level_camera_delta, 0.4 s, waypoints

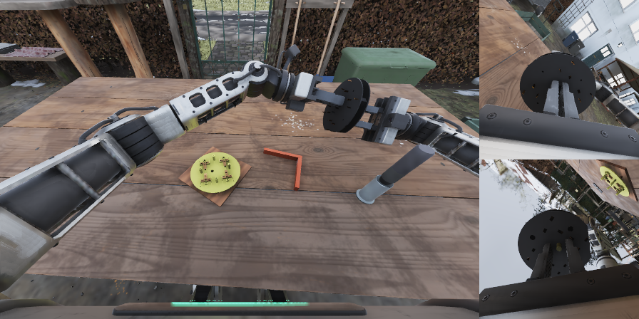R 275 234 348, -98 -18 12, -21 78 -59, 24. L 235 206 359, 97 19 -12, 2 -59 -81, 5. Base. Head 0 50. Camera 433, 0 77 64, 100 0 0

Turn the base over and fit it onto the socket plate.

R522505497 L477499502499500505495 B500500500 E500500
